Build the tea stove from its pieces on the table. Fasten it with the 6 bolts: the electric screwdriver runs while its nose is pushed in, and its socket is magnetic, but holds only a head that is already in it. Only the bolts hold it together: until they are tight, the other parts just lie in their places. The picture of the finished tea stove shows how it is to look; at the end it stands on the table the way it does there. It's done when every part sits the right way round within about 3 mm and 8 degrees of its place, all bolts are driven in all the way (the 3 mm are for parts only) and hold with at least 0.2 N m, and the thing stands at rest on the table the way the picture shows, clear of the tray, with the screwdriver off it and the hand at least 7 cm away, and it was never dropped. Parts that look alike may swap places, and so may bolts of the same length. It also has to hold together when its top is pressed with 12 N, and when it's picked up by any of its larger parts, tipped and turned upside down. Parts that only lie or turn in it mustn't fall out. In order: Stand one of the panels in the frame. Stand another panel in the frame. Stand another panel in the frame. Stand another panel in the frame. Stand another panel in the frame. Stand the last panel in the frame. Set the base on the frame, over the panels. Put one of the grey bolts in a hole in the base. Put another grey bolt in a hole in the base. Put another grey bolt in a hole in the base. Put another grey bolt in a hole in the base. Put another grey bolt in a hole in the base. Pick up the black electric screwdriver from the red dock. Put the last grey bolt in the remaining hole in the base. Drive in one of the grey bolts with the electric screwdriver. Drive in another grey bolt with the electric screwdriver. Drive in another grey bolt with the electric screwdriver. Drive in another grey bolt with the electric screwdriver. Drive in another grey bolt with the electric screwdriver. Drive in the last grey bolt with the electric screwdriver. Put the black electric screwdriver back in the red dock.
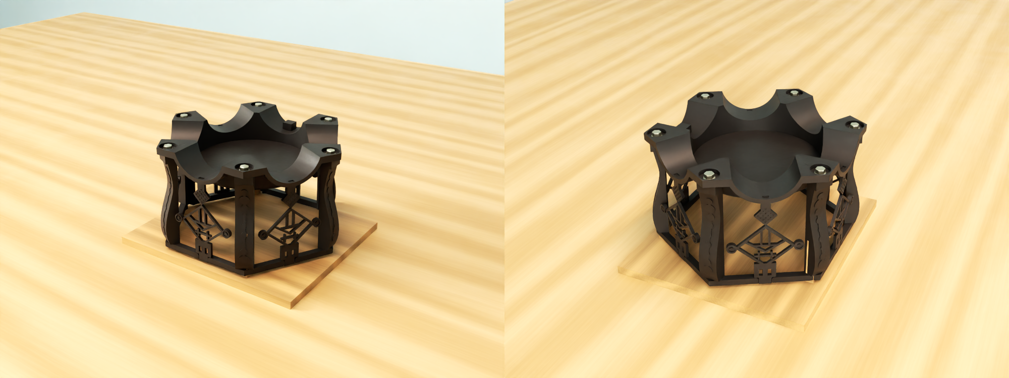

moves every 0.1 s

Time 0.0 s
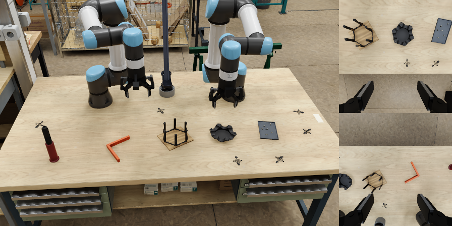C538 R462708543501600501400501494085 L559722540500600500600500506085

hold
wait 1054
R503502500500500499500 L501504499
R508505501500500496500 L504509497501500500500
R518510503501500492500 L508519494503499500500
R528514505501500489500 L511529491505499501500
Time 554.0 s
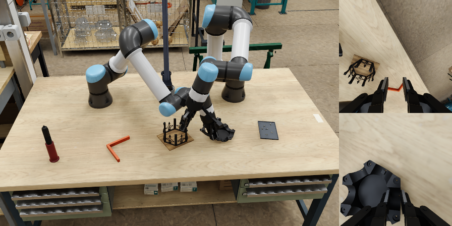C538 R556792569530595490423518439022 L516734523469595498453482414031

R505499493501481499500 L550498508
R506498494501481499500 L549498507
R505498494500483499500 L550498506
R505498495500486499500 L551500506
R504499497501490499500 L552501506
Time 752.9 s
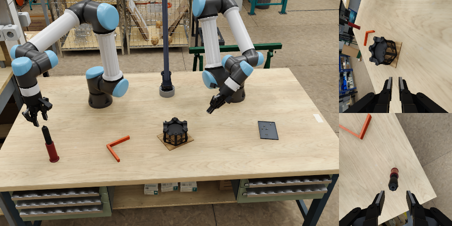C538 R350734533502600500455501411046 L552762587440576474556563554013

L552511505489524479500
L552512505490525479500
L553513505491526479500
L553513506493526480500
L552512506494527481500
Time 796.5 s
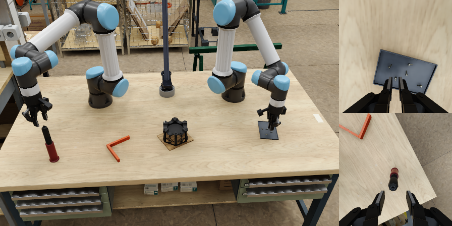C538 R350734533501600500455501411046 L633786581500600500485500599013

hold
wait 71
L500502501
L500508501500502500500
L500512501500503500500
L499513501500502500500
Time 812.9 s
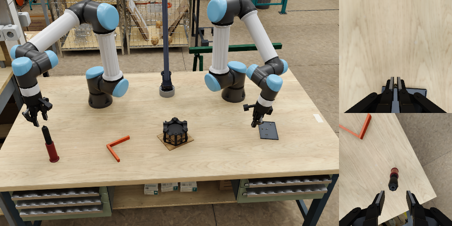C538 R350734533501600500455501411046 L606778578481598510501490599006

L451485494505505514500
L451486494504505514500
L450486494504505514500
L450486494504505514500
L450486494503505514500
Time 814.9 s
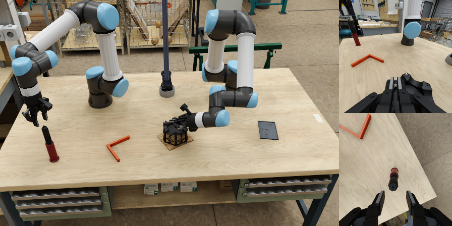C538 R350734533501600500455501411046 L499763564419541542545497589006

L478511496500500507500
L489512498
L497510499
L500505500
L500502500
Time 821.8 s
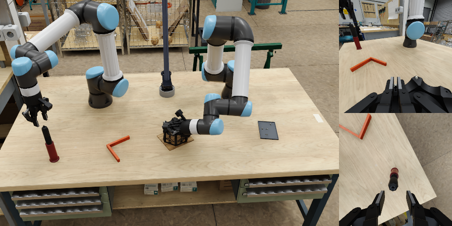C538 R350734533501600500455501411046 L491769563416534542545500589006

L500504500
L500503500
hold
L500502501
hold
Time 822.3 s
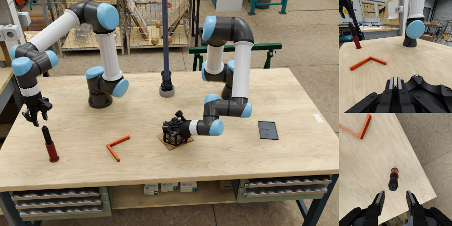C538 R350734533501600500455501411046 L491770563416534542545500589006

L500501500
hold
hold
L500501499
L501501499
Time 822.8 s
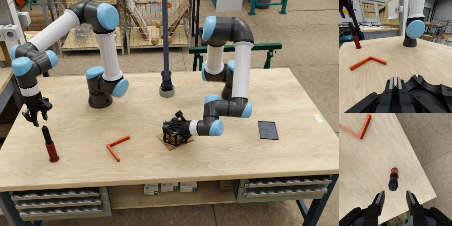C538 R350734533501600500455501411046 L491771563416534543545500589006

hold
L500501500499500500500
L500501501
hold
L499500500
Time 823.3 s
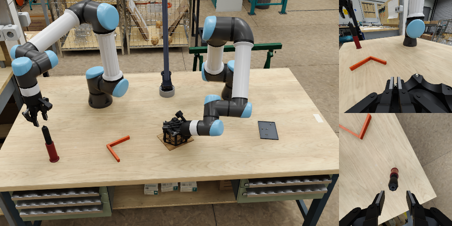C538 R350734533501600500455501411046 L491771563416534542545501589006

hold
L500501500
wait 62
L500500500500500500514
L500500500500500500507
hold
hold
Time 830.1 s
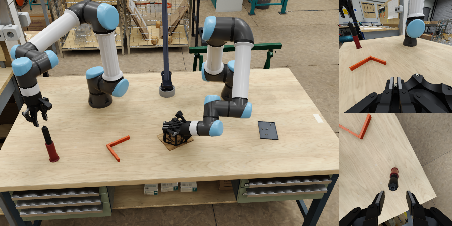C538 R350734533501600500455501411046 L491771563416534542545501589006

hold
hold
L500498499
L500492499
L503486500499500500500
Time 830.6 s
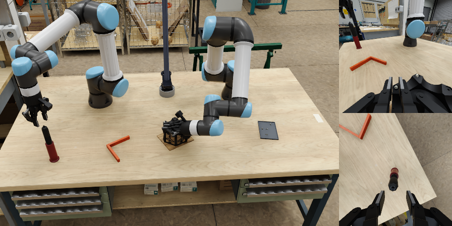C538 R350734533501600500455501411046 L491770563416534542545501589013

L513482502494502500500
L525482505488505500500
L537484507481507499500
L546486510477510499500
L550489511475512498500
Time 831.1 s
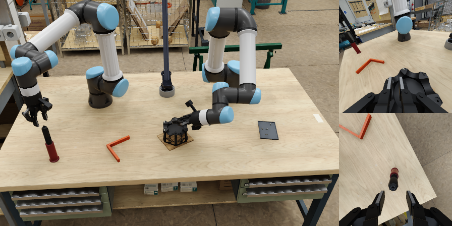C538 R350734533502600500455501411046 L506761566420545539554524581013

L552492510475514498500
L552495509475515497500
L553498508476516497500
L551502509477517496500
L551506510478518496500
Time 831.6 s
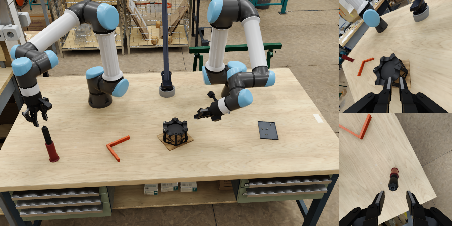C538 R350734533502600500455501411046 L532758570430563534570550550013

L550509510478518496500
L551512510479519495500
L551512510480520494500
L551511509481521494500
L551512510481522493500
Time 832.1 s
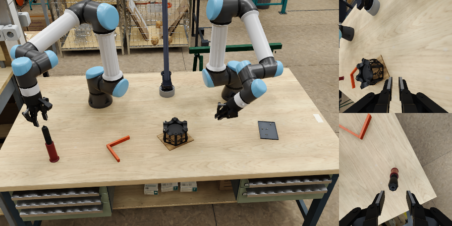C538 R350734533502600500455501411046 L562764576447581526583555496013

L551513510482522493500
L553513509483523492500
L553512508485523492500
L553512509486523491500
L552512509486524491500
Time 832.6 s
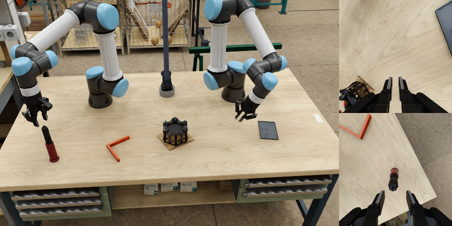C538 R350734533502600500455501411046 L591771581467593517576537447013

L551511508487524491500
L550511508488524490500
L550511508489525489500
L549511507491525489500
L549511507492524488500
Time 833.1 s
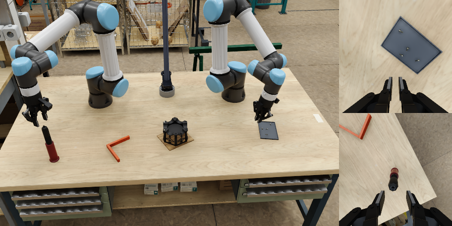C538 R350734533502600500455501411046 L618777586487599506547511412013

L543512506494521489500
L532516506496516492500
L520518505497509495500
L510515502499504497500
L504511500
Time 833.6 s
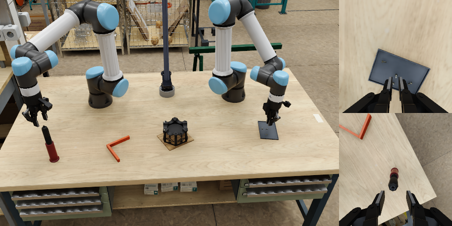C538 R350734533501600500455501411046 L633785588499600501525501403013

hold
L500502500
hold
hold
hold
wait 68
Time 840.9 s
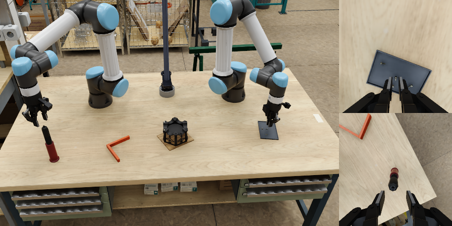C538 R350734533501600500455501411046 L633786588500600501524501403013

L500504500499502500500
L501509500499504500500
L501512500500505500500
L501513500500504500500
L501511500
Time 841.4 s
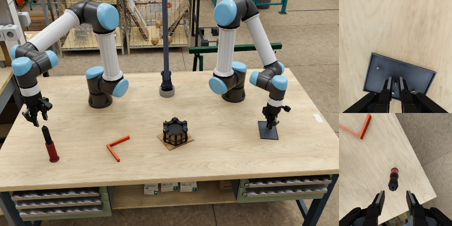C538 R350734533501600500455501411046 L634791588499600500518500402013

L500508500
hold
hold
hold
L500501500500500500493
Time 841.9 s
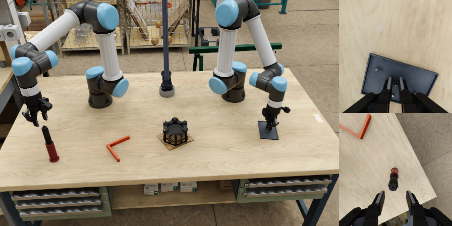C538 R350734533501600500455501411046 L634793588500600500518500402013

hold
hold
hold
L500501500500500500497
L500501500500500500505
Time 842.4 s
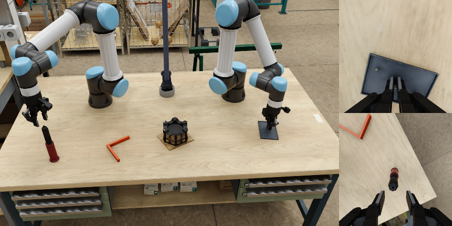C538 R350734533501600500455501411046 L634793588500600500518500402006

hold
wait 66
L500500500
L499496500
L497490500
L486484500502493502500
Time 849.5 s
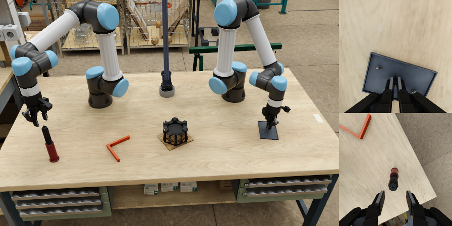C538 R350734533501600500455501411046 L633791588500600500518500402006

L472481500504485506500
L461483499506479509500
L454487499509475511500
L451489500511473512500
L450487501511473511500
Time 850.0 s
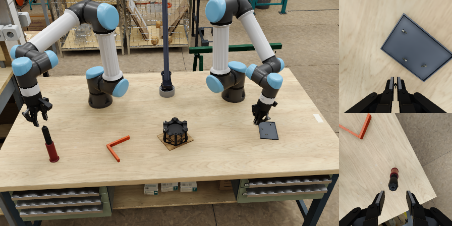C538 R350734533501600500455501411046 L615783588486599508550514414006

L450487502512473511500
L452489501514473510500
L451489500516473510500
L451488500516474509500
L451487500517475508500
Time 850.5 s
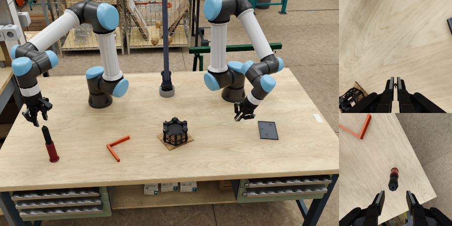C538 R350734533501600500455501411046 L586776589462590520581543460006

L451487501519475508500
L451488500520476507500
L451488499521477507500
L451487498522478506500
L450486498523478506500
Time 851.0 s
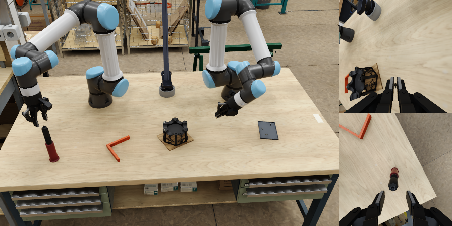C538 R350734533501600500455501411046 L559769588442576530582555516006

L450487498523479505500
L450489499524480505500
L450491499526482504500
L449493500526483504500
L448494500527484503500
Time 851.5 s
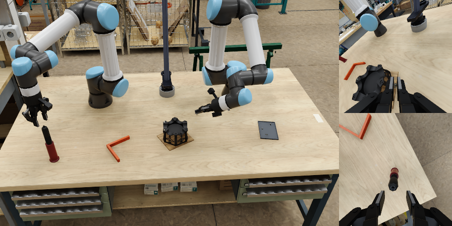C538 R350734533501600500455501411046 L531764588427557538565540565006

L448496500528484503500
L452499499527486503500
L458501499524489502500
L468506499518492501500
L479511498511495501500
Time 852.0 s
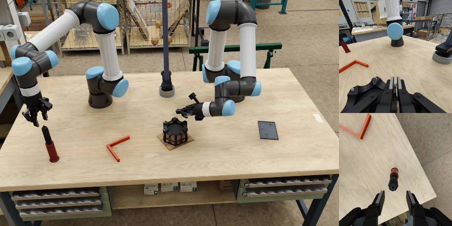C538 R350734533501600500455501411046 L507764588418537543548505588006

L489513499506497501500
L495511500
hold
L500502500
hold
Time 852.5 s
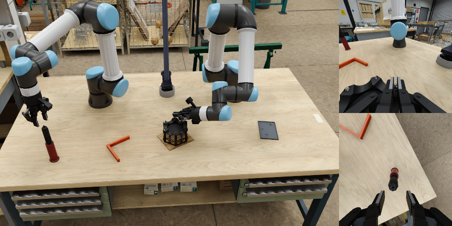C538 R350734533501600500455501411046 L504768588416534543546501589006

hold
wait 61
L500501500
L500503500
L501505500
L501504500
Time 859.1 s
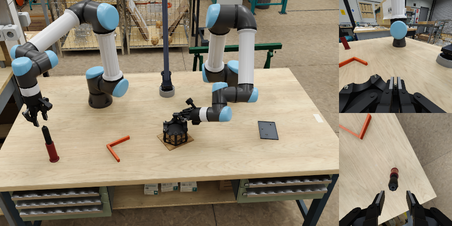C538 R350734533501600500455501411046 L505770588416534543546501589006

L500503500
hold
L500501500
L501501500
L500502501
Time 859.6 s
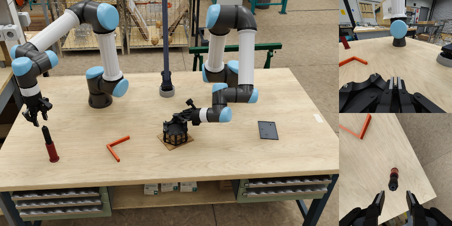C538 R350734533501600500455501411046 L505771588416534542546501589006

hold
hold
L500500500
hold
L501500500
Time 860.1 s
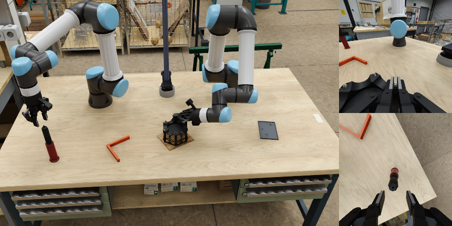C538 R350734533501600500455501411046 L505771588416534542546501589006

hold
L501501501
L500501501
hold
L500500500
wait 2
